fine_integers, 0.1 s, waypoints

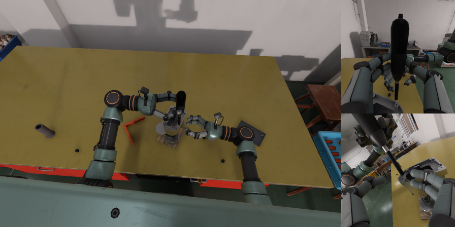R 434 -28 233, 14 99 2, 87 -11 -48, 47, tips 0 -33 130, 12 32 131, -12 32 131. L 443 8 346, -2 -100 2, -100 2 0, 26, tips 0 22 145, 12 -21 146, -12 -21 146. Base. Camera 123 7 799, 54 5 -84, 10 -100 0
43365,-2815,23256,-14591,-7330,-9401,4731,0,-3290,12966,1151,3150,13075,-1152,3152,13087,44293,784,34596,11766,-12070,12059,2612,0,2207,14527,1151,-2122,14614,-1152,-2108,14640,0,0,0

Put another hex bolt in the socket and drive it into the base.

46429,-3060,27059,-13790,-8741,-9968,4727,0,-3282,12972,1151,3163,13065,-1152,3164,13077,49143,2034,34673,11924,-12003,12220,1150,0,-240,13433,1152,-283,13977,-1151,-122,13938,3,14,3
